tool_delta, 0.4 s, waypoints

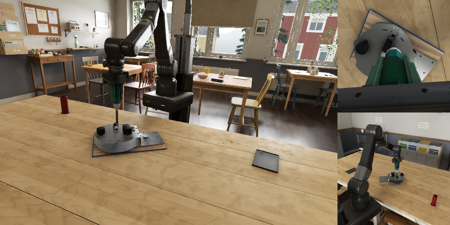R -226 267 903, -1 100 2, 63 0 78, 31. Base. Camera 1227, 2 34 94, 100 -5 0

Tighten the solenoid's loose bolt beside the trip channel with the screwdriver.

R500500499500500500470
